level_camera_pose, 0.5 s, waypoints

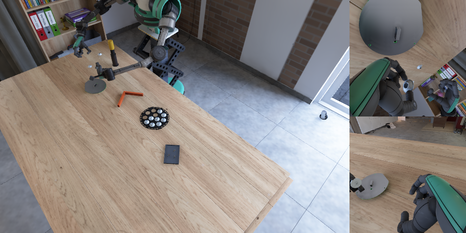R -619 905 1349, 46 79 -41, -66 -1 -75, 25, tips 16 19 107, 17 75 108, 6 43 74, -10 40 66, -21 39 60. L -509 905 1232, -52 -18 84, 16 -98 -11, 13, tips 18 -27 106, 18 -67 108, 6 -45 64, -10 -42 58, -21 -41 53. Base. Camera 1774, 1 75 66, 100 -1 0
R345726587546579459434499425025t500500500i500500500m500500500r500500500l500500500 L373726558448482584516402489013t500500500i500500500m500500500r500500500l500500500 B500500500

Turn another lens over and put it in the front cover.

R343737594510599493453499412026t500499500i500501500 L400731533460536584502408540000t500497499i501504499m500500501
